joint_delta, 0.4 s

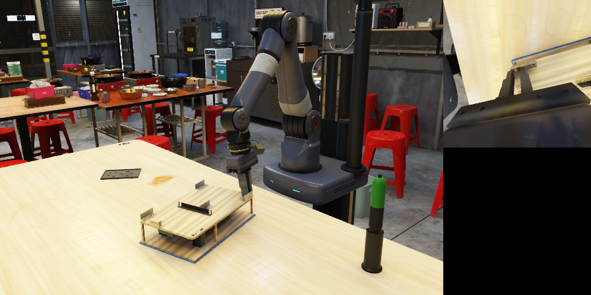R joints -8 28 106 13 48 -108, 409 92 842, -5 17 -99, 95 30 1, 15. Torso joints 430. Base. Camera 1184 949 1332, -60 -75 -29, -78 63 -3

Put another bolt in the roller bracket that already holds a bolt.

R503493499497509501502 B500500500
